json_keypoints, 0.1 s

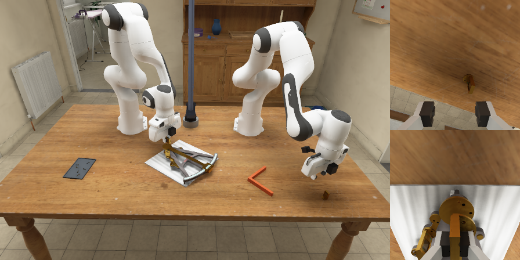R 300 -119 89, 1 -1 -100, -79 61 -1, 8. L 587 548 116, -1 0 -100, -45 89 0, 44. Camera 1387 28 822, -85 0 -53, -1 100 1
{"right": {"points": [299.7, -118.2, 209.0, 311.5, -127.7, 89.2, 289.5, -110.7, 88.9]}, "left": {"points": [588.2, 548.4, 235.8, 572.8, 576.4, 115.8, 601.6, 519.5, 115.8]}}

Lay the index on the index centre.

{"right": {"points": [297.8, -119.0, 192.2, 307.9, -126.5, 72.3, 288.1, -111.4, 72.2]}, "left": {"points": [601.8, 578.3, 226.8, 592.0, 605.1, 106.7, 611.3, 550.7, 106.9]}}
